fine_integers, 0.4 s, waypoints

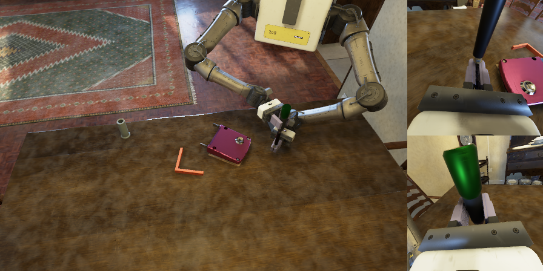R 558 98 287, 63 78 0, 78 -63 0, 29. L 551 97 109, 95 -24 -21, -25 -97 0, 5. Base. Camera 1345 86 1095, -59 -24 -77, -37 93 -1
55809,9828,28717,-16855,-8012,-16894,2897,55105,9721,10903,23084,-2944,18673,459,0,0,0

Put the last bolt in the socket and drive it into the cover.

55898,9785,28777,-16868,-7958,-16961,1769,55017,9861,11195,23078,-2862,18630,0,-34,-12,2
